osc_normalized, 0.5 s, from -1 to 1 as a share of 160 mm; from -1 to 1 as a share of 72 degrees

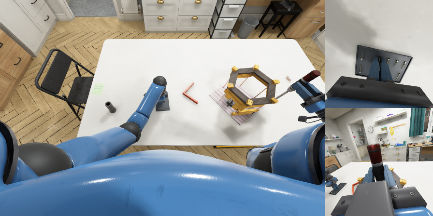R 436 -605 355, 93 36 0, 36 -93 0, 29. L 531 15 15, -1 0 -100, 99 13 -1, 8. Base. Head 0 64. Camera 92 0 826, 44 0 -90, 0 -100 0

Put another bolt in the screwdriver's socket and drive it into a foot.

[-0.001, -0.005, -0.048, 0.000, 0.000, 0.000, 1.00, 0.002, -0.003, -0.006, 0.001, -0.004, 0.000, 0.84, 0.000, 0.000, 0.000, 0.000, 0.000]
